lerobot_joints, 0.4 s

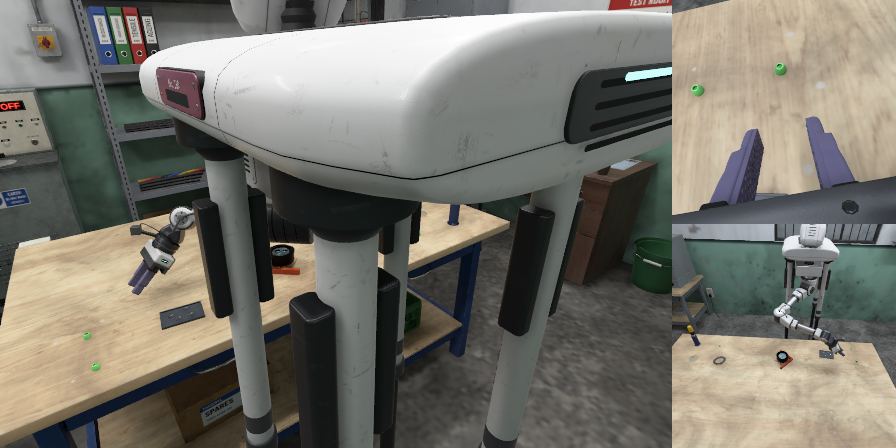R joints 42 76 -101 108 -81 44 -37, 678 269 102, -4 72 -69, 100 5 0, 38. Torso joints 674. Base. Camera -355 295 678, 76 -50 -42, -56 -83 -2
{"j1.pos": 42.5, "j2.pos": 76.1, "j3.pos": -100.6, "j4.pos": 108.1, "j5.pos": -80.6, "j6.pos": 44.4, "j7.pos": -37.2, "grip.pos": 34, "t1.pos": 674.3, "forward.pos": 0.0, "left.pos": 0.0, "turn_left.pos": 0.0}

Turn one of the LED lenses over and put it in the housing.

{"j1.pos": 28.1, "j2.pos": 64.7, "j3.pos": -93.3, "j4.pos": 90.3, "j5.pos": -68.3, "j6.pos": 51.0, "j7.pos": -62.0, "grip.pos": 34, "t1.pos": 674.3, "forward.pos": 0.1, "left.pos": 0.1, "turn_left.pos": 0.0}
